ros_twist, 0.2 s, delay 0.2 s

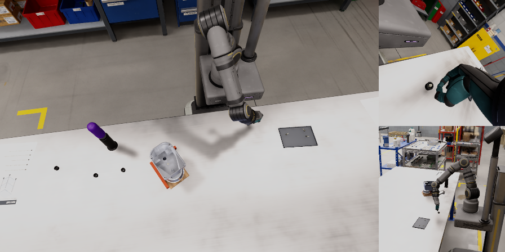R 339 78 27, 0 -1 -100, -28 96 -1, 0, tips 15 35 94, 16 43 97, 5 35 61. Base. Camera 752 -216 870, -46 1 -89, 11 99 -4

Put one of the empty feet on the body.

twist: {linear: {x: 0.000, y: 0.000, z: 0.000}, angular: {x: 0.00, y: 0.00, z: 0.00}}
gripper: {position: 0.081}
thumb: {thumb_x: 0.001, thumb_y: -0.013, thumb_z: -0.005}
index: {index_x: 0.005, index_y: 0.013, index_z: -0.003}
middle: {middle_x: 0.001, middle_y: 0.024, middle_z: 0.001}
cmd_vel: {linear: {x: 0.000, y: 0.000}, angular: {z: 0.00}}
